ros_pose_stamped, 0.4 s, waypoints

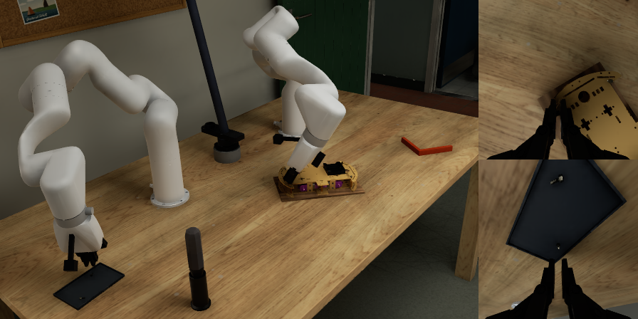R 201 -709 58, -17 20 -97, -74 -67 -1, 10. L 364 -82 77, -46 -15 -88, -31 95 0, 6. Camera 1227 -1187 815, -63 64 -44, 73 68 -6
right_pose: {position: {x: 0.2007, y: -0.7094, z: 0.0578}, orientation: {x: -0.907, y: 0.401, z: 0.119, w: 0.057}}
right_gripper: {position: 0.0100}
left_pose: {position: {x: 0.3641, y: -0.0816, z: 0.0772}, orientation: {x: 0.154, y: -0.956, z: 0.039, w: 0.247}}
left_gripper: {position: 0.0061}

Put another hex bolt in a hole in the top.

left_pose: {position: {x: 0.3640, y: -0.0817, z: 0.0793}, orientation: {x: 0.153, y: -0.956, z: 0.039, w: 0.247}}
left_gripper: {position: 0.0000}
